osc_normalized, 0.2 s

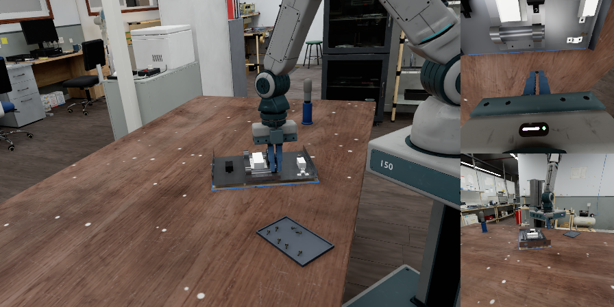R 340 -282 78, 4 7 -100, -88 48 0, 6. Base. Camera 864 394 497, -45 -80 -40, -85 52 -7

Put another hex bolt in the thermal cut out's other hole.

[-0.113, -0.167, 0.015, -0.203, 0.108, -0.025, 0.90, 0.000, 0.000, 0.000]
